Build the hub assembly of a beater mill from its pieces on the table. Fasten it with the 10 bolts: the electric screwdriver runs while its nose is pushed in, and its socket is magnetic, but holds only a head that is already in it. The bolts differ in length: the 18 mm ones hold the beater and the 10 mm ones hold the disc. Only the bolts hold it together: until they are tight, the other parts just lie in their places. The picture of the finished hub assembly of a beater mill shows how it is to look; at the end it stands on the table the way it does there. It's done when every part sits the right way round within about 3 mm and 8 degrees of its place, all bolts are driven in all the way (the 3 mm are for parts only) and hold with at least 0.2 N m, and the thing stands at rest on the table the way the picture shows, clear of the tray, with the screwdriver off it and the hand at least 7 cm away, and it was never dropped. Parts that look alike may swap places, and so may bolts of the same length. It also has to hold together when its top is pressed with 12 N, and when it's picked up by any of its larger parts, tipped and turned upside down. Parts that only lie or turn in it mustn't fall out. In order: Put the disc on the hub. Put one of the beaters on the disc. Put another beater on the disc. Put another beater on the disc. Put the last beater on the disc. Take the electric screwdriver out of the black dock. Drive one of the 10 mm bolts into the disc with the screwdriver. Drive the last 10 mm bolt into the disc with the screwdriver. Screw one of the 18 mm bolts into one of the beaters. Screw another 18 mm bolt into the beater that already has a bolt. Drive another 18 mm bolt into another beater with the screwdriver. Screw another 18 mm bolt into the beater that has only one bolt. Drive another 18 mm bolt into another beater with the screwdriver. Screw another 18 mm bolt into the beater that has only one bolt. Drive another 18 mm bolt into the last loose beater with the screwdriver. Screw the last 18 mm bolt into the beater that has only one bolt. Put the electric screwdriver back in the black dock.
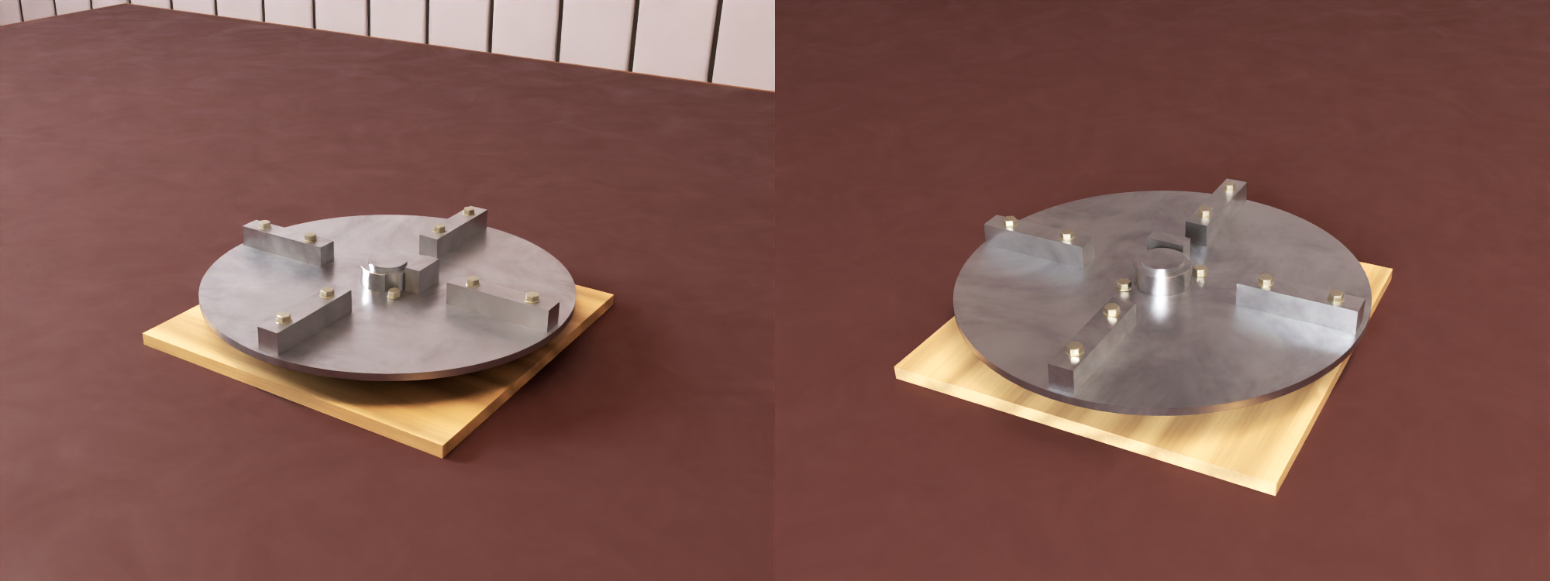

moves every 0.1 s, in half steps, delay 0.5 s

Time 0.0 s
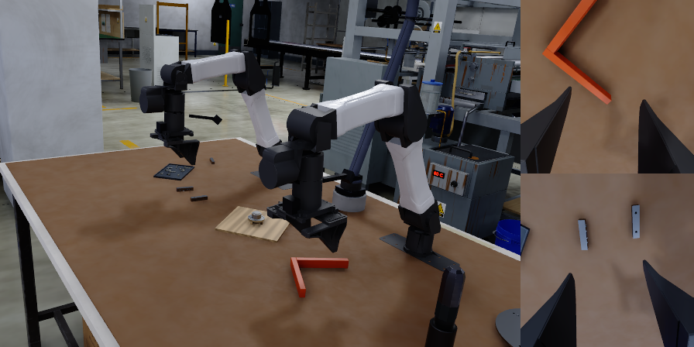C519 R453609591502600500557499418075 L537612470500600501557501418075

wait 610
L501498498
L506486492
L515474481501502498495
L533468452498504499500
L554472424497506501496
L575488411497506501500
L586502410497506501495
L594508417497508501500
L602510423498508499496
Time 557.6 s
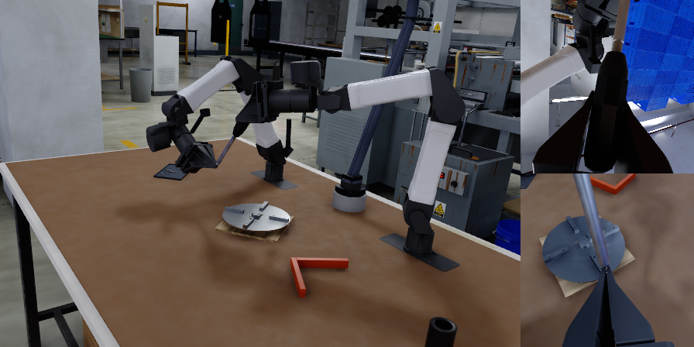C519 R477601560556547432432480430002 L492562557412507546453495412028

R506482497494502494500 L498486499502500505500
R504486500496502495500 L498474499502500508500
R504486500 L500472500
hold
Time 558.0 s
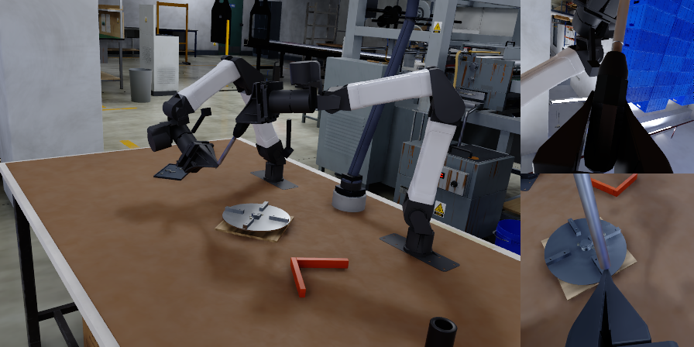C519 R478600559556547432432480429000 L492562557412508547453495412029

hold
hold
hold
hold
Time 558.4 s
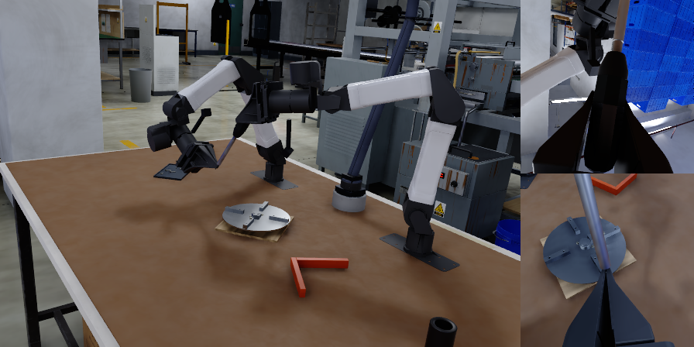C519 R477601560556548432432480429002 L492561556412507546453494412028

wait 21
R505488498495500497514 L499470502503500511500
R503494499496500498509 L500456500503500515500
R495500504500500500500 L499442497506500519500
R481506515 L500440500505500521500
R463508528502502501500 L502440501
R453508534
R459504530
R475502521 L501440498
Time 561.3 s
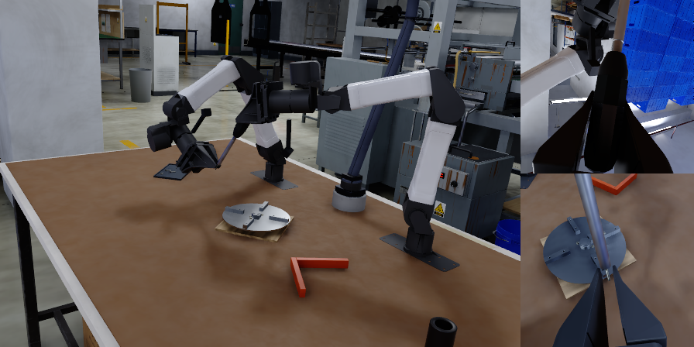C519 R477601560556548432432480430011 L492561556412507546454494412028

hold
hold
hold
hold
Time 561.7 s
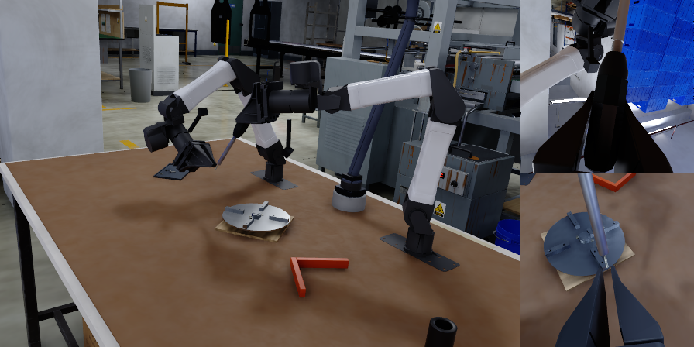C519 R472601564555548432431480430011 L492561556412507546453494412028

hold
hold
hold
hold
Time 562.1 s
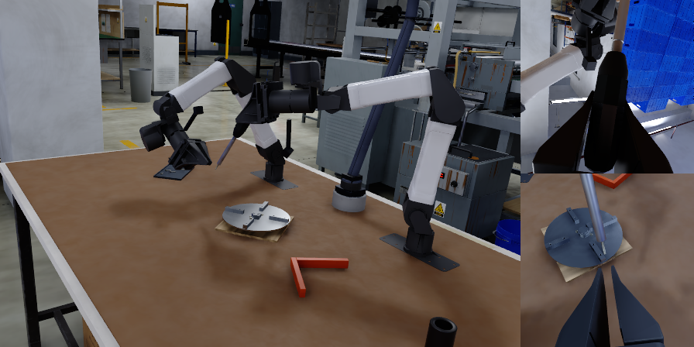C519 R470601565555548432431480430011 L492561556412507546453494412028

hold
hold
hold
hold
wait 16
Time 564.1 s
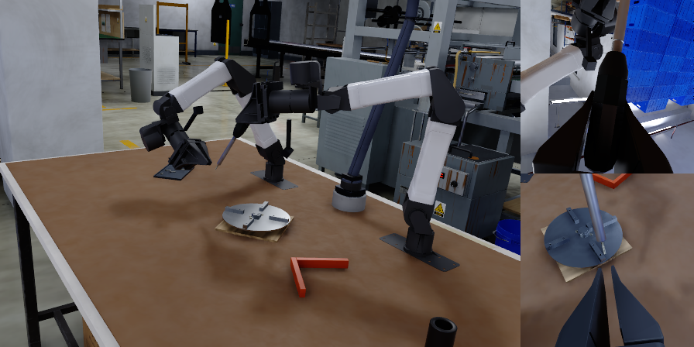C519 R470601565555548432431480430011 L492561556412507546453494412028

hold
hold
hold
hold
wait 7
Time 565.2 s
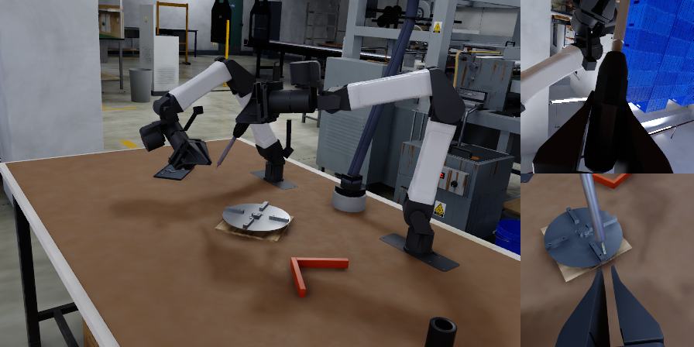C519 R470601565555548432431479430011 L492561556412507546453494412028

hold
hold
hold
hold
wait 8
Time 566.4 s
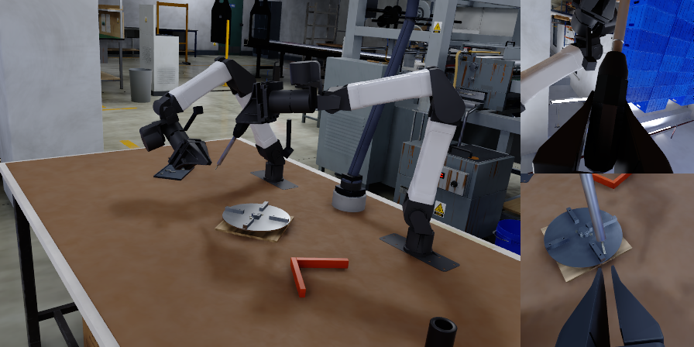C519 R470601565555548432431479430011 L492561556412507546453494412028

hold
hold
hold
hold
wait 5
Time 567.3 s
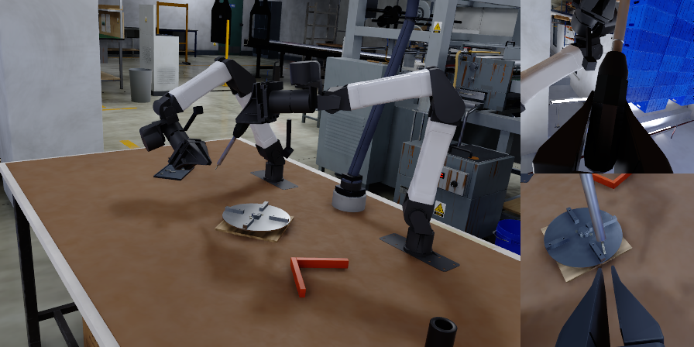C519 R470601565555548432431479430011 L492561556412507546453494412028

hold
hold
hold
hold
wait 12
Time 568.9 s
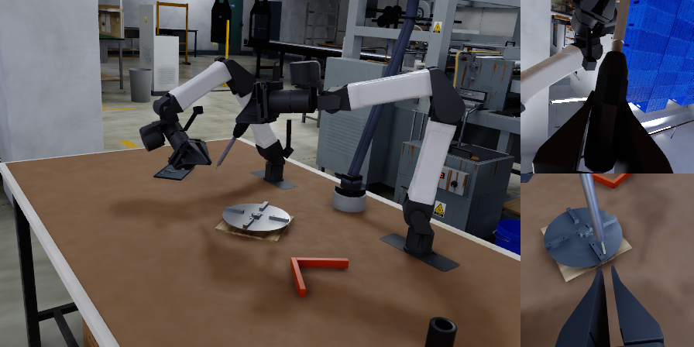C519 R470601565555548432431479430011 L492561556412507546453494412028

R494508506502498501500 L497440496506498519500
R483512523500496509500 L490440485504494509500
R473518542496490520500 L477444472503486495500
R471528566488476548500 L457460452500474475500
R475540584483462570500 L445480437497466460500
R476550596484452582500 L454502421493460449500
R470552602485446587503 L470516412491458445500
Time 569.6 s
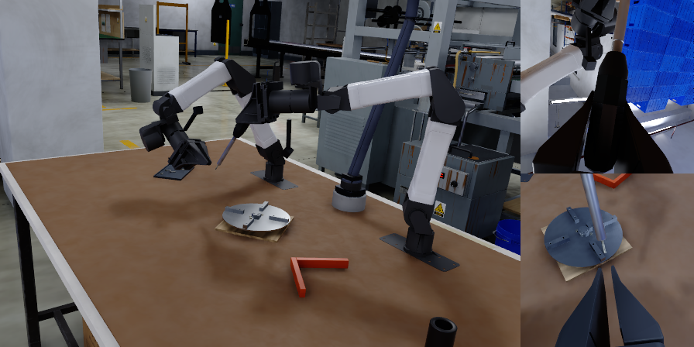C519 R470601566555549432432478430011 L492562556411509545454495411028

R466550606489442585500 L492530405487460448500
R463552612493438580497 L503536409488466455500
R459550614498436576500 L505528430491478475500
R455548619503436572500 L500514457496490495500
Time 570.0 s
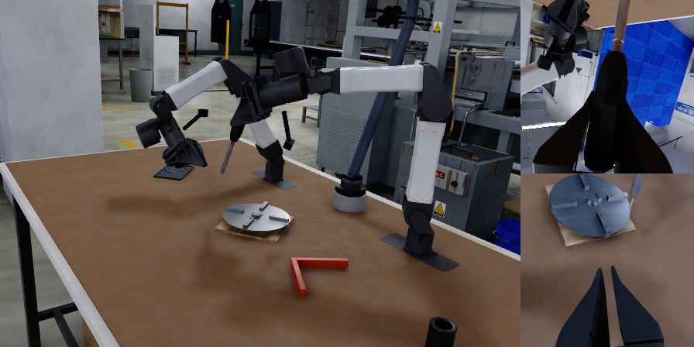C519 R466608579548561437458454422011 L486565547412537530469502405028

R448538622505434566500 L491500479
R443530624508434561500 L489502487
R441522623514432555500 L493498492
R443516619518430551500 L494484494
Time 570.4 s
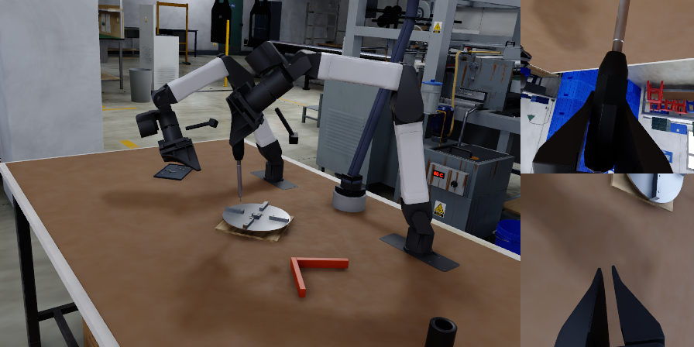C519 R460617597535579449513442420008 L487576532426566509489501401028

R444510618521430545500
R445504620523428542500 L490462497
R444496622526426536500
R445492620529428531500
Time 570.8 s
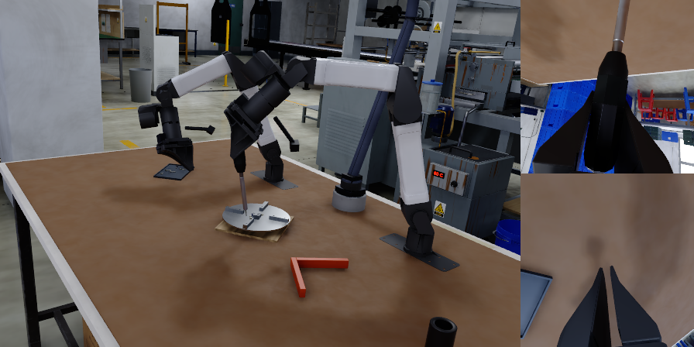C519 R451624618521591464562459433008 L488582529428569507490500400028

R451500610530434525500
R459514594527444517500
R479532561519462508500
R495538531511480501500
